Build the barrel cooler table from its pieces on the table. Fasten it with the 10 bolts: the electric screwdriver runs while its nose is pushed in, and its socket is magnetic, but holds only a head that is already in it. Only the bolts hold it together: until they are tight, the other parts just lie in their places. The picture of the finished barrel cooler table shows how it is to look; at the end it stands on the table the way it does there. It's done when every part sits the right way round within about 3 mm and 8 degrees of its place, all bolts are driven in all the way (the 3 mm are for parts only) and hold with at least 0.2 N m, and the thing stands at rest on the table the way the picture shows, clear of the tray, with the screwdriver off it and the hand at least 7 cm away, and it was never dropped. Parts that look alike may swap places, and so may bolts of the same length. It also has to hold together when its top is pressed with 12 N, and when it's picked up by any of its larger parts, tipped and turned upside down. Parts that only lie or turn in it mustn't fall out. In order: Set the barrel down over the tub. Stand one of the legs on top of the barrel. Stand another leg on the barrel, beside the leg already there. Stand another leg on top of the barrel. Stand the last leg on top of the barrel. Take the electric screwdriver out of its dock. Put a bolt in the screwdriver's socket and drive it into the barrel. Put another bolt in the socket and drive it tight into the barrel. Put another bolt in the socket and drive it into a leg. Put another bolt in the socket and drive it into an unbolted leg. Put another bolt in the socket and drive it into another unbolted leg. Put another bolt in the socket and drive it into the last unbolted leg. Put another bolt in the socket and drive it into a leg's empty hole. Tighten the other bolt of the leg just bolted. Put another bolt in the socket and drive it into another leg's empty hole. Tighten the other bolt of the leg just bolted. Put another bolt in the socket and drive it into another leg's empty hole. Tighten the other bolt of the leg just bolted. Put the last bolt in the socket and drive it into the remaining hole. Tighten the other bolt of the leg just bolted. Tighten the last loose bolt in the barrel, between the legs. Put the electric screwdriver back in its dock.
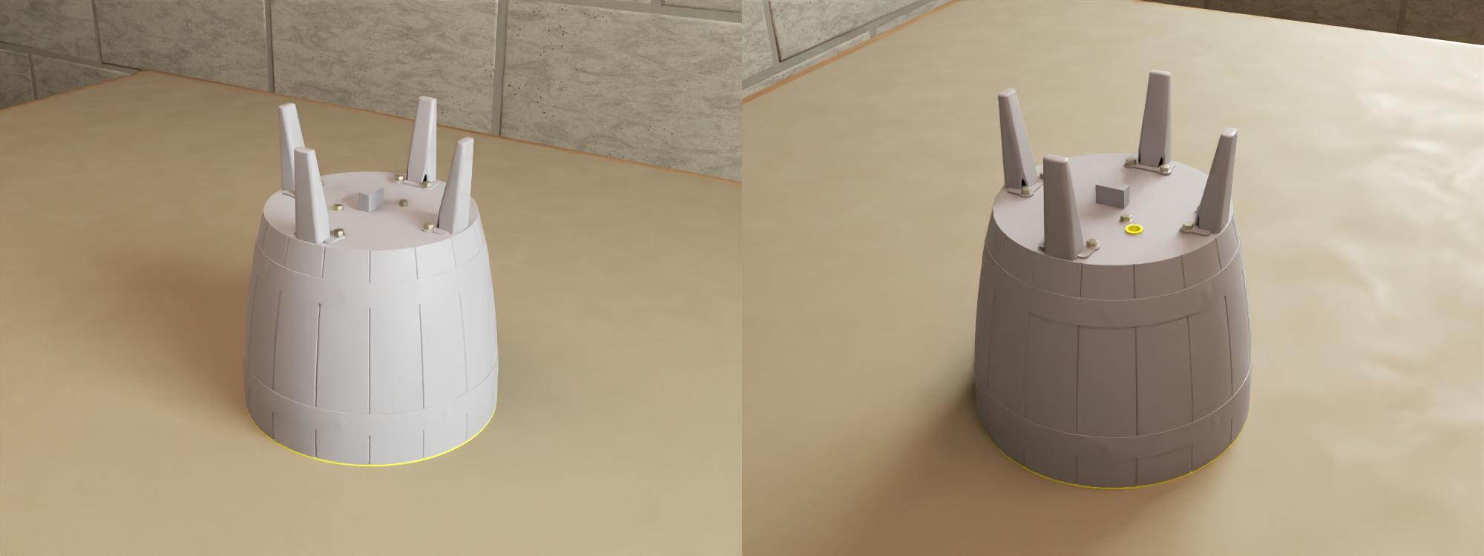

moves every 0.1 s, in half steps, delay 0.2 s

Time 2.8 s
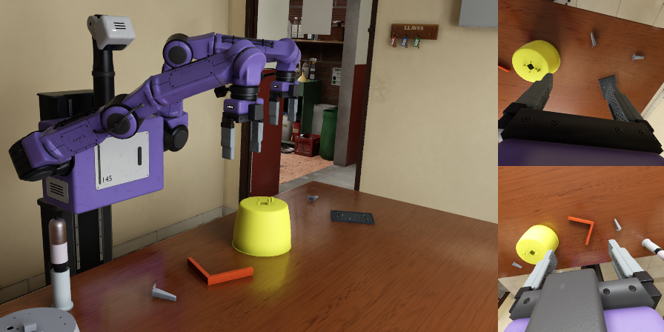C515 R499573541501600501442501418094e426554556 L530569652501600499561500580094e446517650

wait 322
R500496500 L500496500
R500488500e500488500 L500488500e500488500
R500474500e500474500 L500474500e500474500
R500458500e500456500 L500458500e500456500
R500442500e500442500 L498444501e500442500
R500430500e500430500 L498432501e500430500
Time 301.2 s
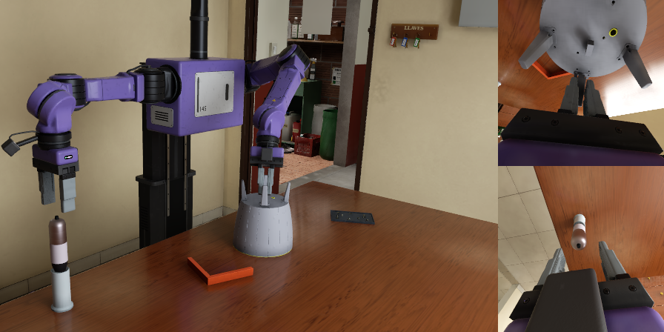C515 R402597504499600501582502443062e381543585 L515610590498590456600500495015e538523684

hold
L501504502
hold
L501504502
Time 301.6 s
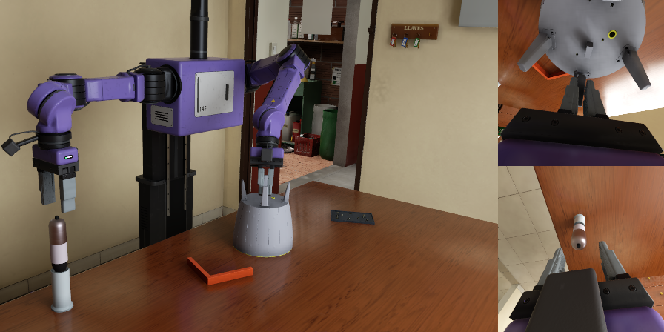C515 R402597504499600501582502443062e381543585 L516610590499590456600499495015e538522684

L500504500
L498504501
L500504500e506510500
L500504500
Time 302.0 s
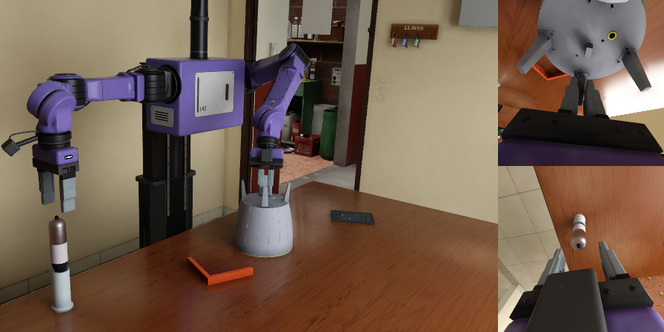C515 R403597504499600501582502443062e381543585 L516611590499590456600499495015e538523684

L500504500
L500504500
hold
hold
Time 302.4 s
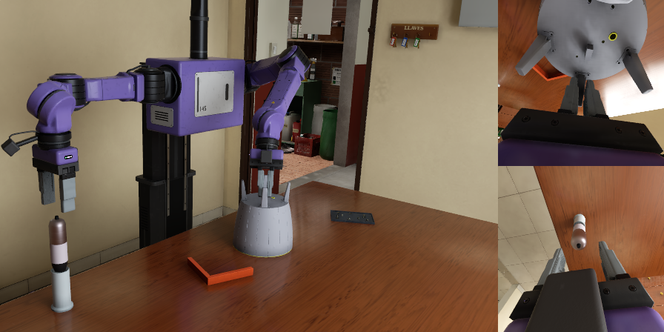C515 R402597504499600501582502443062e381543585 L515611590499590456600499495015e538524684

hold
hold
L500500500
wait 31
L501500502500500500517
hold
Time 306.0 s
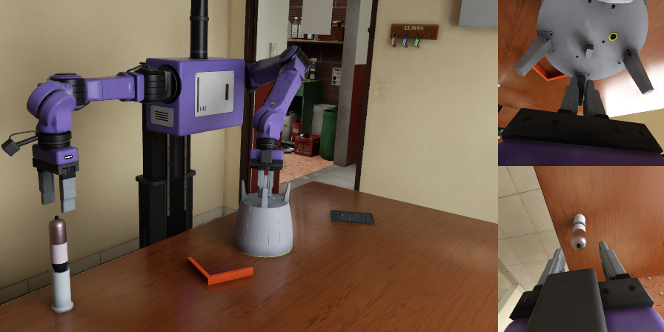C515 R402597504499600501582502443062e381543585 L515611590499590456600499495015e538524684

hold
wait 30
R500494500 L499490502
R500486500 L500468506
R500484500 L504446515
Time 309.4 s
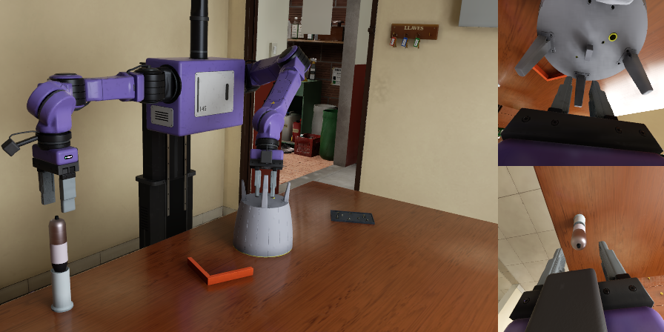C515 R402596504499600501582502443062e381543585 L515611590499590456600499495032e538524684

R500498500 L514432529500496500500
R500508500 L532434550504488499500
L557448570508480498500e523438556
R500506500 L576464586510472497500
